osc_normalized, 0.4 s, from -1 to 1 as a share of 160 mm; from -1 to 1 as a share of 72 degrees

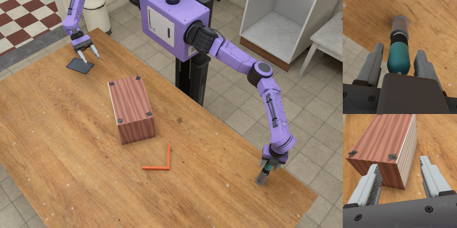R 460 -163 1039, 10 91 -40, 99 -11 0, 60. L 209 796 924, 0 0 -100, 53 -85 0, 50. Base. Camera 919 951 2122, -39 -44 -81, -74 67 0

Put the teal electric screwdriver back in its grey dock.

[0.000, 0.000, 0.000, 0.000, 0.000, 0.000, -0.28, -0.001, 0.003, 0.324, 0.000, 0.000, 0.000, -0.06, 0.000, 0.000, 0.000]
